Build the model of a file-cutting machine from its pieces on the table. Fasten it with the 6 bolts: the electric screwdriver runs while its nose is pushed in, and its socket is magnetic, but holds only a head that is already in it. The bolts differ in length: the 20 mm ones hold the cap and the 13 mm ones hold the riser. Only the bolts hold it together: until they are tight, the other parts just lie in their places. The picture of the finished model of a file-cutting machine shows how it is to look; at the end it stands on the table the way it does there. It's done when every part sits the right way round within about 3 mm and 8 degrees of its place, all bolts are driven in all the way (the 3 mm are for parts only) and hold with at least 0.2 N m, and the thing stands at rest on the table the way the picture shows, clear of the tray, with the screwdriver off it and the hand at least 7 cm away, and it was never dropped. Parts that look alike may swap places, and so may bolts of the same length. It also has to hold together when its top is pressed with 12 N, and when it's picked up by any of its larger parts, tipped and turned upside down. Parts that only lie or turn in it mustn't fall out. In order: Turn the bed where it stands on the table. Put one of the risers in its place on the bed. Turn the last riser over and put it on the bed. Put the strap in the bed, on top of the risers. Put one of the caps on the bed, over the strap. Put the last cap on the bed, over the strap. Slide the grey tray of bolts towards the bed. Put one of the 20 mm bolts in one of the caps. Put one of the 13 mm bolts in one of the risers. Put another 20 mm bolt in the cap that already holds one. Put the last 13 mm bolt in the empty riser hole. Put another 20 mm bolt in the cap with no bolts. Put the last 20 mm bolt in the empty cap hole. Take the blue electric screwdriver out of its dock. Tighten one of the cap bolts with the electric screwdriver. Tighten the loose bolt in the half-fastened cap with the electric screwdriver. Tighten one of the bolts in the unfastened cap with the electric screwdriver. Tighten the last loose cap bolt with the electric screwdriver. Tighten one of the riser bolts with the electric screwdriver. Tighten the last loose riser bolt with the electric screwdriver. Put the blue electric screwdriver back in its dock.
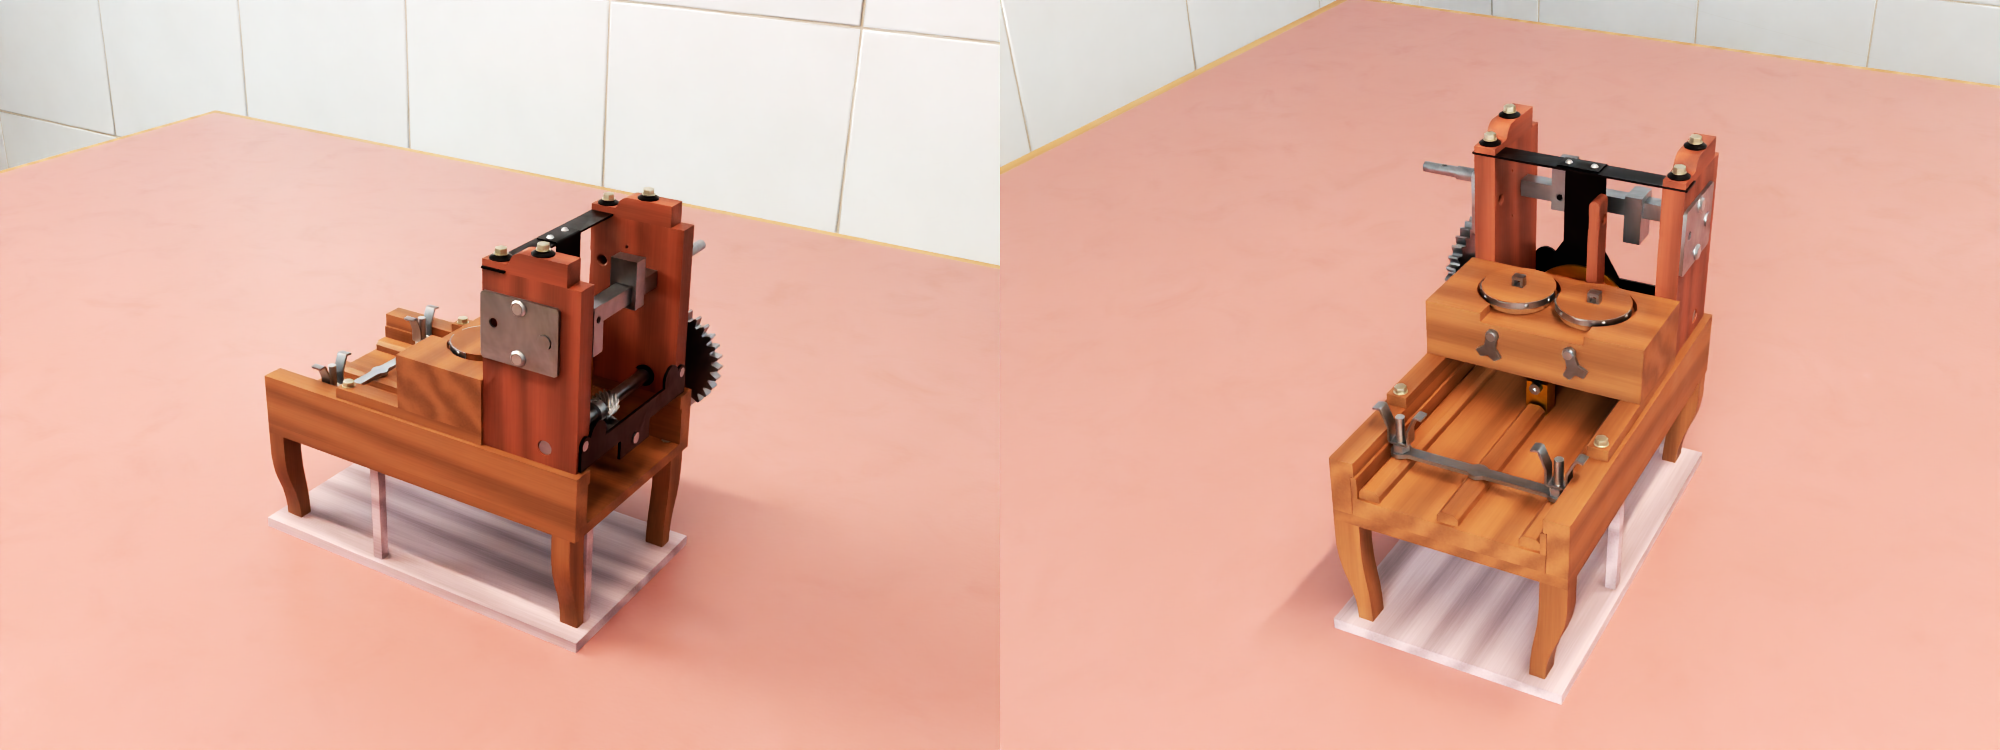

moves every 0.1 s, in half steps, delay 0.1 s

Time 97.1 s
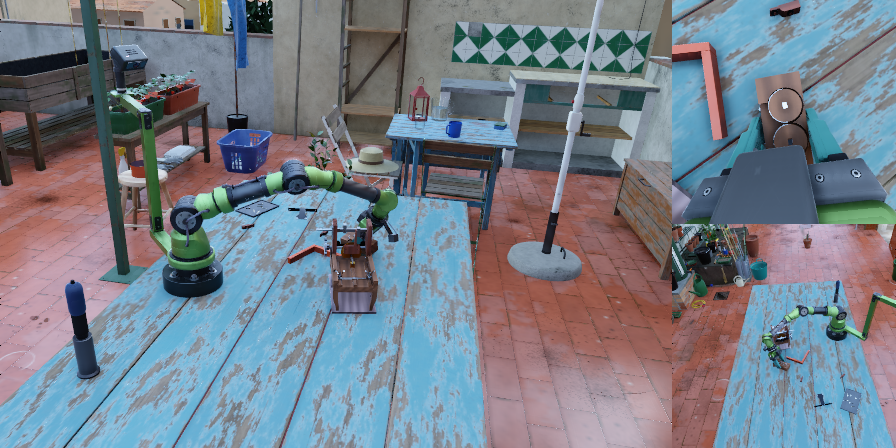C524 R525697654468585541559484579057e475623602

hold
hold
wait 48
R500498500
R505484496
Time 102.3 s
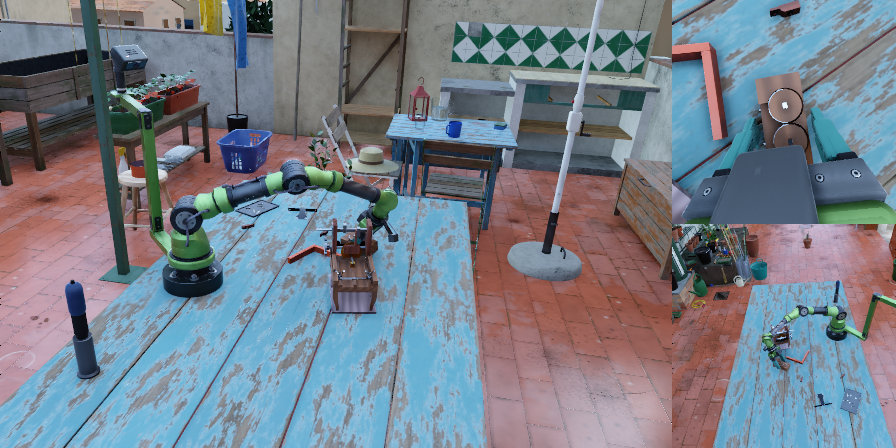C524 R525697654468585541559484579068e475623602

R508470492498502501494
R507462491492514501500
R502458495484528504500
R501460497481538506500
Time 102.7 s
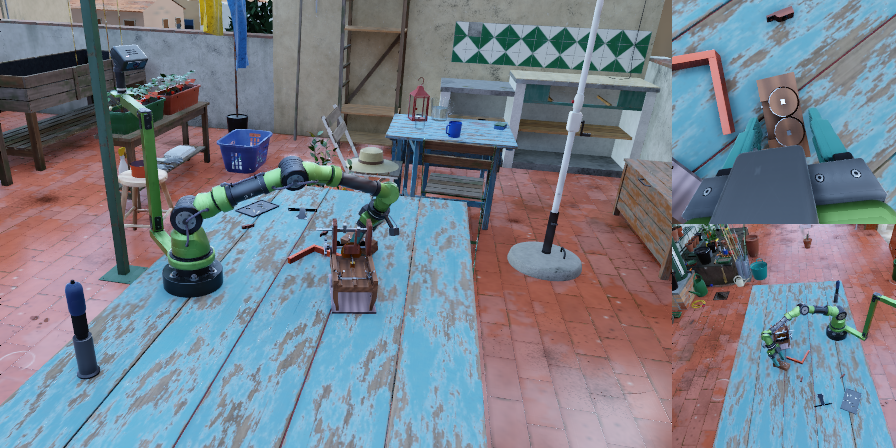C524 R526690652470587540565488575062e474620602

R499466498478544505500
R497468499478546505500
R499468498480546504500
R499468498482546503500
